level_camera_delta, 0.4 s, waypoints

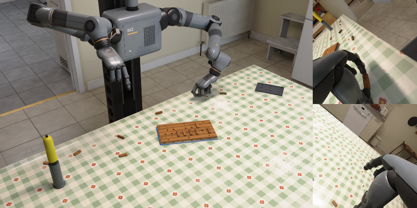R -158 604 1087, 0 100 0, 58 0 -81, 71, tips 17 -13 122, 29 105 124, 6 44 75, -13 40 67. L 231 928 1492, 0 100 0, 86 0 51, 18, tips 17 -23 108, 26 -70 108, 6 -45 63, -14 -43 56. Base. Camera 950, -1 55 84, 100 2 0

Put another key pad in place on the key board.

R500500500500500500501t500500500i500500500m500500500r500500501 L498455474500491500485t502490497i499510496m500500500r500500500 B500500500
